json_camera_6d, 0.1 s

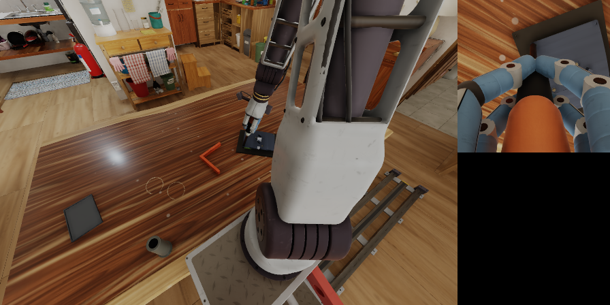R 93 -109 665, -13 57 81, 48 -68 55, 0, tips 19 -5 145, 18 8 146, -18 7 146, -18 -6 146. Base. Head -34 50. Camera 1354, 0 -64 -77
{"arm": {"position": [0.093, -0.109, 0.665], "rotation": [-0.869, -0.460, 0.182, 0.477, -0.683, 0.553], "gripper": 0.000, "thumb": [0.019, -0.005, 0.145], "index": [0.018, 0.008, 0.146], "middle": [-0.018, 0.007, 0.146], "ring": [-0.018, -0.006, 0.146]}, "base": [0.000, 0.000, 0.000], "head": [-0.595, 0.873]}

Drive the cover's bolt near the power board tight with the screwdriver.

{"arm": {"position": [0.093, -0.108, 0.666], "rotation": [-0.869, -0.458, 0.186, 0.478, -0.682, 0.554], "gripper": 0.000, "thumb": [0.018, 0.003, 0.141], "index": [0.018, -0.009, 0.137], "middle": [-0.018, -0.009, 0.138], "ring": [-0.018, 0.013, 0.137]}, "base": [0.000, 0.000, 0.000], "head": [-0.594, 0.873]}
